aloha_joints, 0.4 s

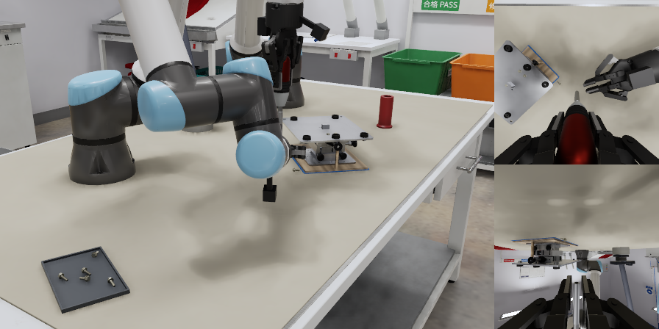R joints -24 25 115 71 50 14, 443 -277 90, -40 87 -28, -91 -42 0, 14. L joints 50 36 59 94 90 51, 426 -232 235, -2 2 -100, 1 -100 -2, 38. Camera 962 -1166 433, -52 78 -34, 83 56 0
[0.879, 0.623, 1.027, 1.636, 1.566, 0.893, 0.44, -0.422, 0.429, 2.011, 1.240, 0.876, 0.240, 0.16]

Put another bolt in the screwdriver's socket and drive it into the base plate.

[0.879, 0.622, 1.015, 1.622, 1.566, 0.893, 0.33, -0.422, 0.429, 2.011, 1.240, 0.876, 0.240, 0.16]
